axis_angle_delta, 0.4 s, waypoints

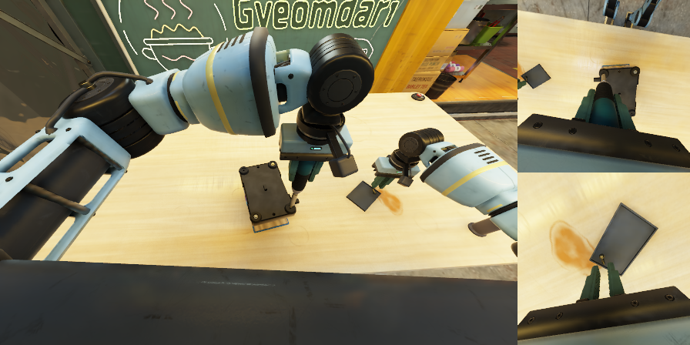R 538 -425 43, -1 0 -100, 10 100 0, 15. L 400 -82 273, 1 0 -100, 0 100 0, 31. Base. Camera 172 3 578, 60 2 -80, 4 -100 0

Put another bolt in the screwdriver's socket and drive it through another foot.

right position: 0.0 0.0 0.0
left position: 0.0 0.0 -0.5; gripper: 0.0
base: 0.0 0.0 0.0
